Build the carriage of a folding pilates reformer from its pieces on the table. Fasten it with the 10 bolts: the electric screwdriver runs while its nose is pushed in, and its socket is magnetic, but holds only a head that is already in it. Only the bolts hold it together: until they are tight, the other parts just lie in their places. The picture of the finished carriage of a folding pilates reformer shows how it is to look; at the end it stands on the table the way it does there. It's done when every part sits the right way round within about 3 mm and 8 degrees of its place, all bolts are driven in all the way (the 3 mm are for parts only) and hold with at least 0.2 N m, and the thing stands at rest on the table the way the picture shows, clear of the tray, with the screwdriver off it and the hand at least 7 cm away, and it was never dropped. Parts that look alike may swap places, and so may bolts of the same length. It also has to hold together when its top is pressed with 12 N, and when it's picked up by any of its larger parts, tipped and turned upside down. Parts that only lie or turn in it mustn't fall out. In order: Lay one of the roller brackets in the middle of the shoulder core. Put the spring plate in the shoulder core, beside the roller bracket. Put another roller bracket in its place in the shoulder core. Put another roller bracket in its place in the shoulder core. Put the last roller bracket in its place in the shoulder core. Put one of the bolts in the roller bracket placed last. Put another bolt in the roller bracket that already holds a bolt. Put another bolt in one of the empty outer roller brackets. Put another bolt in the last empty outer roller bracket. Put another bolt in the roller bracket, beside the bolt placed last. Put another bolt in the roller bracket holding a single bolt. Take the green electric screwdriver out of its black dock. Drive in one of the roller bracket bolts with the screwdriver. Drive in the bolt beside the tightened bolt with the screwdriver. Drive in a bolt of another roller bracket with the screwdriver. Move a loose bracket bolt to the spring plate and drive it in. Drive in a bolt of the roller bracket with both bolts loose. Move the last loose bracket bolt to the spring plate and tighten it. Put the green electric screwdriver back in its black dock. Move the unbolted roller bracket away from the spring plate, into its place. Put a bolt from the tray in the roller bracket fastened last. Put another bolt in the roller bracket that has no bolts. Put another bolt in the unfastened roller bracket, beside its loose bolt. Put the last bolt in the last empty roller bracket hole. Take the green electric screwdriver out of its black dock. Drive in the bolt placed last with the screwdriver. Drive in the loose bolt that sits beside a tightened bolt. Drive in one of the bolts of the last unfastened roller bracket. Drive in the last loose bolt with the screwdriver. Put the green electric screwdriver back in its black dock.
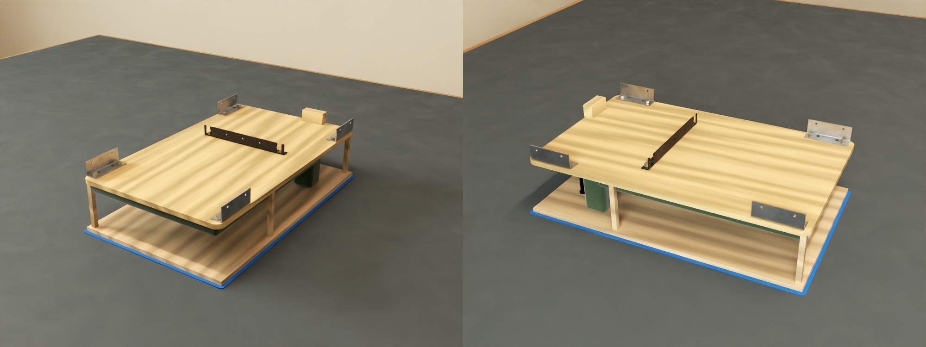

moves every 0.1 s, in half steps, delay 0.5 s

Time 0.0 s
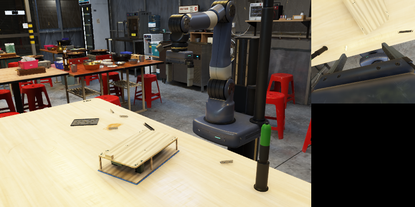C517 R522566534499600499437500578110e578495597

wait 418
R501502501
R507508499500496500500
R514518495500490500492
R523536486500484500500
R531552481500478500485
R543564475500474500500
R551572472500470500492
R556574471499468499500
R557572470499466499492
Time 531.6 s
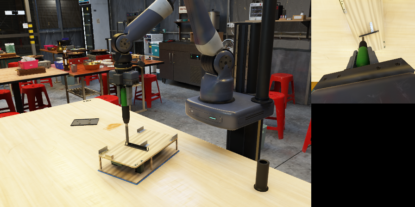C517 R468581516499600499583500445031e526466541

hold
hold
hold
hold
hold
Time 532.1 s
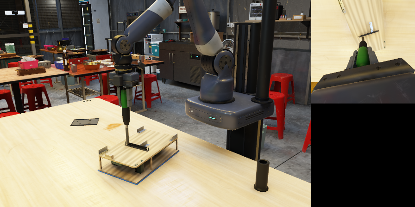C517 R468582516499600499583500445031e526467541

hold
hold
hold
hold
hold
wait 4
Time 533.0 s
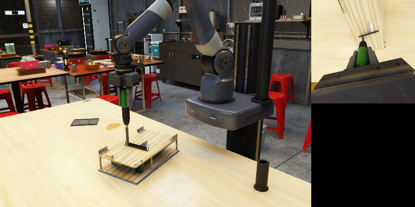C517 R468582516499600499583500445031e526467541

hold
hold
hold
hold
hold
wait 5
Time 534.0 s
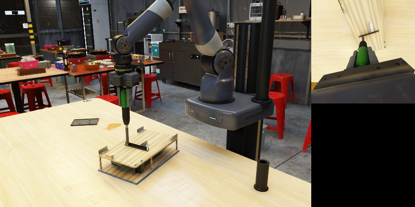C517 R468582516499600499583500445031e526467541

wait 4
R500496503
R496496507
R491496511
R488498517
R490498515
R494500511
R498500507
R501500504
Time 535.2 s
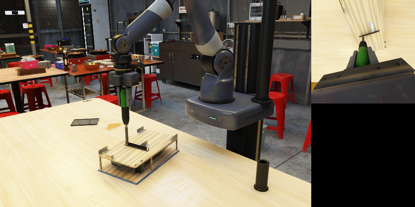C517 R467582517499600499583500445031e525467542

R503500503
hold
hold
hold
hold
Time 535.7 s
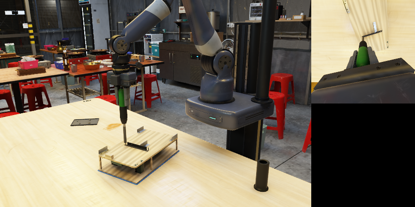C517 R465582520499600499583500445031e524467542

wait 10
R501504501
R501516501
hold
R501500501
hold
hold
hold
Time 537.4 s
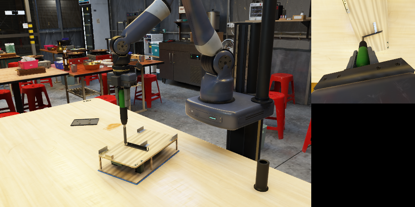C517 R465585520499600499583500445031e523468542

hold
hold
hold
hold
hold
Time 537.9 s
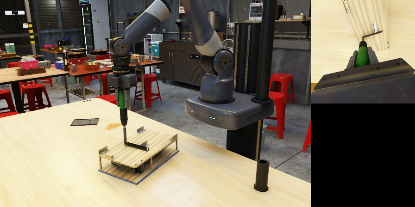C517 R465584520499600499583500445031e523468542

hold
hold
hold
hold
hold
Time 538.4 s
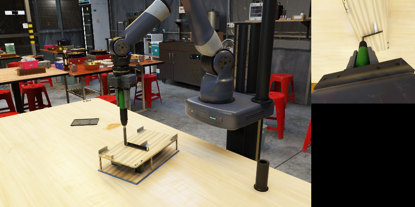C517 R465584520499600499583500445031e523468542

hold
hold
hold
R501506501
hold
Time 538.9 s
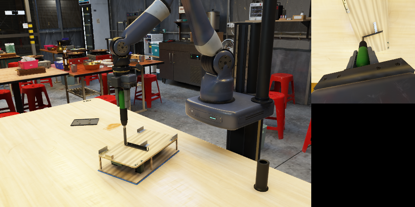C517 R465584520499600499583500445031e523468542

hold
R501506501
hold
R503506503
R501506504
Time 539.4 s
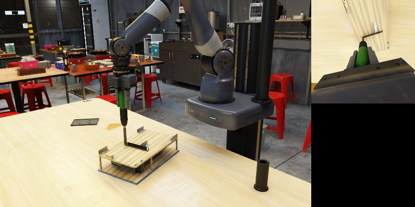C517 R465585520499600499583500445031e523468542

R500506503
R499506501
R500508500
hold
R503506500
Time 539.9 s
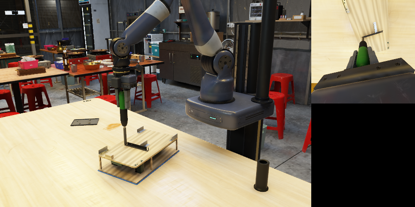C517 R466585520499600498583500445031e523468542

hold
R503508503
R501508504
hold
R500506503
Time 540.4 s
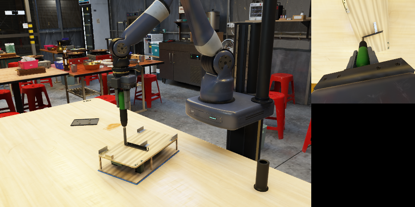C517 R465585520500600499583500445031e522468542

R499508501
R500508500
hold
R503508500
hold
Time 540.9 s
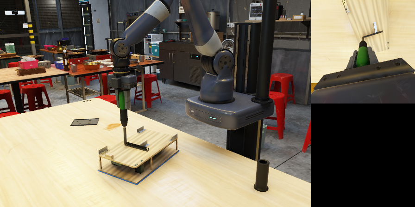C517 R465585520499600498583500445031e523468542

R501508501
R500508503
hold
hold
hold
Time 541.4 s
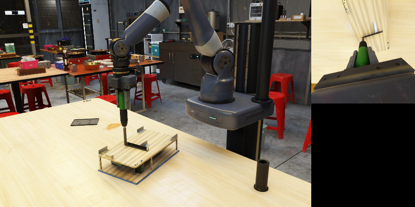C517 R465585520499600499583500445031e522468542

hold
hold
hold
hold
hold
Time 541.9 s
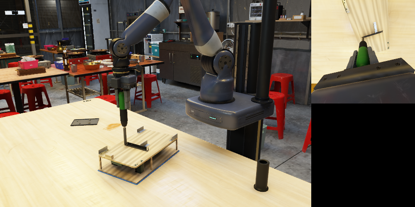C517 R465585520500600498583499445031e522468542

R501506501
hold
R501508501
hold
hold
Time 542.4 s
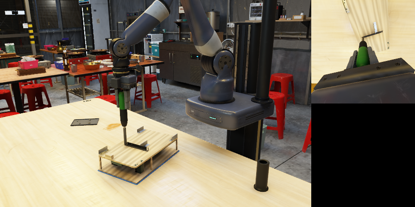C517 R465585520500600498583499445031e522468542

hold
hold
hold
hold
hold
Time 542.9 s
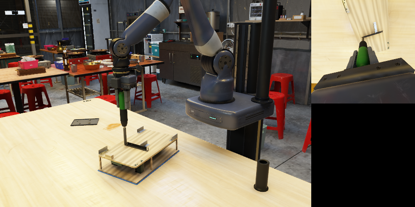C517 R465585520500600499583500445031e522468542

hold
hold
hold
hold
hold
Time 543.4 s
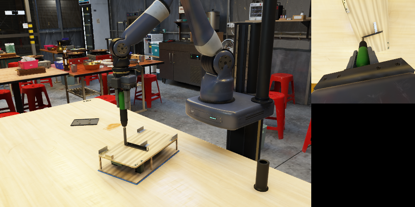C517 R465585520500600499583500445031e522468542

hold
hold
hold
hold
hold
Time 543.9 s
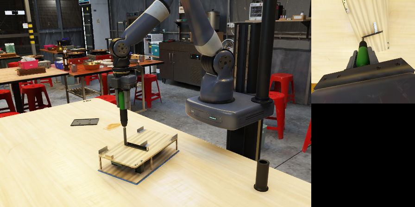C517 R465585520499600499583500445031e522468542

hold
hold
hold
hold
R503508503
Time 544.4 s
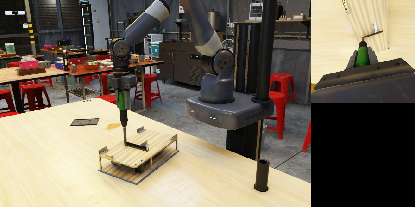C517 R465585520500600499583500445031e522468542

hold
R501508504
R500508503
R499508501
hold
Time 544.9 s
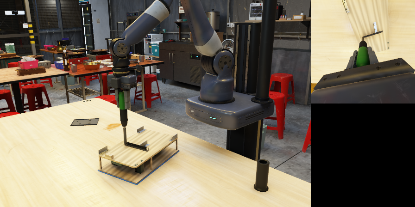C517 R465585520499600498583500445031e522468542

R501508499
R503508500
R504508501
R503508503
R501508504
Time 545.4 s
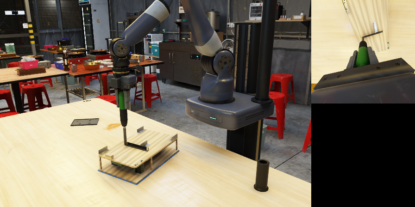C517 R465585520500600498583499445031e522468542

hold
R499508504
R499508501
R499508499
R501508499
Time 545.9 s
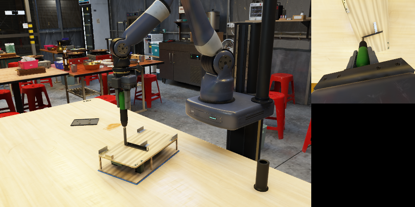C517 R466585520499600498583500445031e523468542

R503508500
hold
R503508503
hold
hold
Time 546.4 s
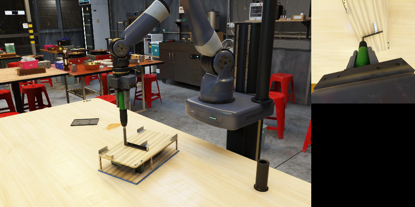C517 R465585520500600499583499445031e522468542

hold
hold
hold
hold
hold
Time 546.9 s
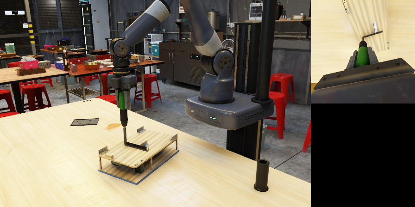C517 R466585520499600498583500445031e523468542

hold
hold
hold
hold
hold
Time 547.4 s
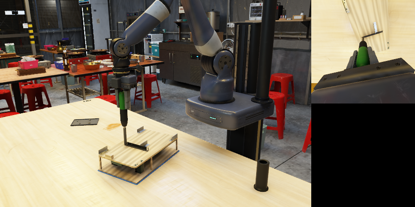C517 R466585520499600499583500445031e523468542

hold
hold
hold
hold
hold
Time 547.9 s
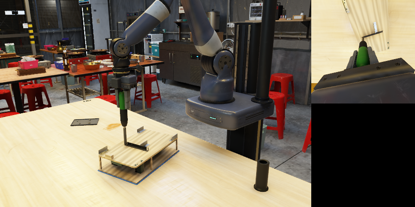C517 R466585520499600499583500445031e523468542

hold
hold
hold
hold
hold
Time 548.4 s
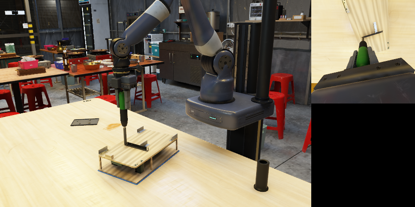C517 R466585520499600498583500445031e523468542

hold
hold
hold
hold
hold
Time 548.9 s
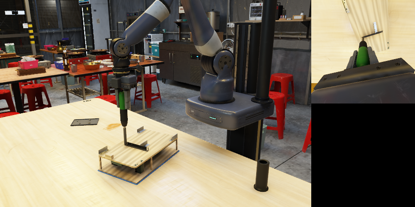C517 R466585520499600498583500445031e523468542

hold
hold
R501504501
R501498501
R500492503
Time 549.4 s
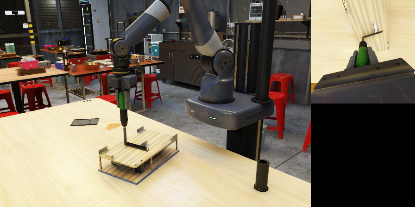C517 R466585520499600498583500445031e523468542

R501488501
R501486499
R506486494
R510492490501500501500
R512496486
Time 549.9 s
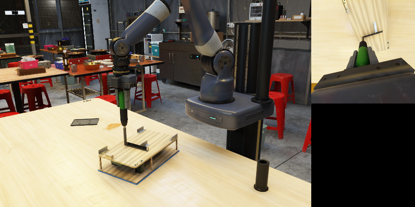C517 R465584520499600499583500445031e523468542

R510498487
R507498493
hold
hold
hold
